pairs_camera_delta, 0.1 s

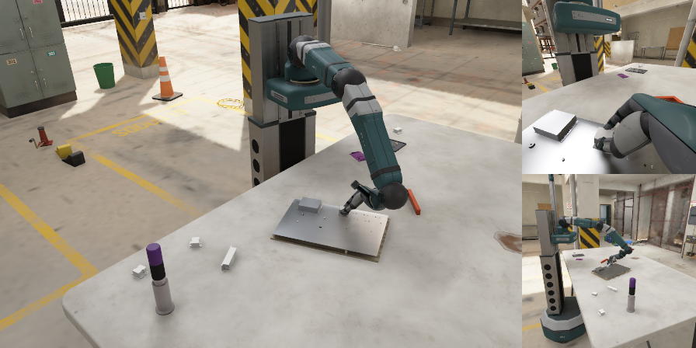R 267 108 1394, -58 55 61, 40 -46 79, 6, tips 15 32 125, 15 61 125, 6 44 64. Base. Camera 815, -4 -88 -48

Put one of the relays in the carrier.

position x=+0 y=+1 z=+0 rotation rx=+0.0 ry=-0.2 rz=+0.0 grip=-6 thumb thumb_x=+1 thumb_y=+7 thumb_z=-2 index index_x=+1 index_y=-7 index_z=-2 middle middle_x=+0 middle_y=+0 middle_z=+0 | base forward=+0 left=+0 turn_left=+0.0
